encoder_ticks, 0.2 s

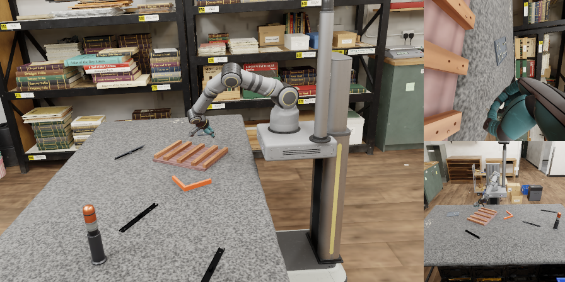R joints -12 59 -33 93 -22 56 75, 383 -221 70, -61 -5 -79, 9 -100 0, 0, tips 15 34 90, 16 45 92, 5 36 58. Torso joints 570. Base. Camera 391 1571 743, 0 -93 -36, -100 2 -6
1915,2718,1670,3108,1799,2687,2906,0,15,34,90,16,45,92,5,36,58,570,0,0,2048

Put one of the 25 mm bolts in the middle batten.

1925,2662,1637,3196,1777,2498,2932,0,16,36,90,16,44,91,5,36,58,570,0,0,2048
